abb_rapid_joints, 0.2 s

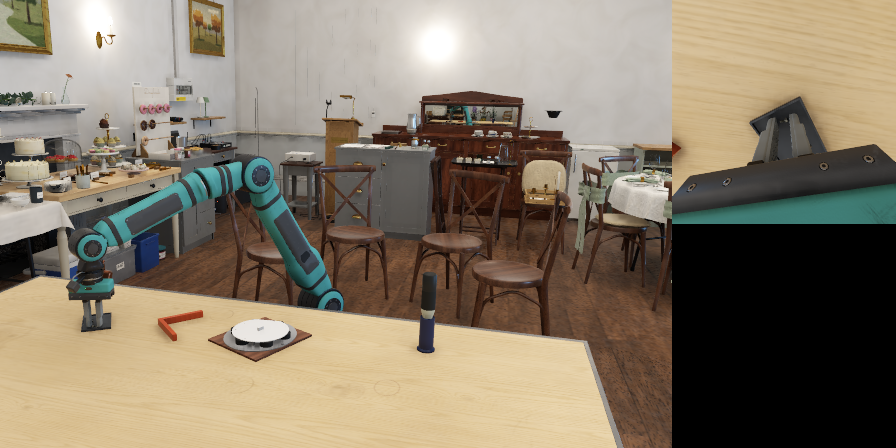R joints 60 25 86 0 69 125, 475 -715 19, 1 1 -100, -8 -100 -1, 17. Base. Camera 2099 -322 671, -96 17 -23, 18 98 2
MoveAbsJ [59.9,25.0,85.7,0.1,69.0,124.8], vmax, fine, tool0;
g_MoveTo 16.9;
Set_base [0.0,0.0,0.0];

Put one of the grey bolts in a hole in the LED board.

MoveAbsJ [59.9,25.1,85.9,0.1,68.7,124.8], vmax, fine, tool0;
